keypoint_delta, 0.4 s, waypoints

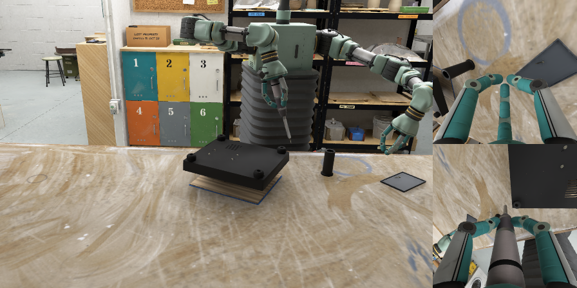R 235 345 1250, 27 94 -23, -37 32 87, 23, tips 0 -18 147, 17 10 146, -18 10 146. L 654 523 1246, -35 93 14, 92 31 25, 9, tips 0 12 146, 11 -6 146, -11 -6 147. Base. Camera 641, 0 38 93, 100 -1 0

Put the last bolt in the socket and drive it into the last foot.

R393492461477513511471505521t502529483i461479464m540479467 L518513504504503472514505502t500500500i500500500m500500500 B500500500
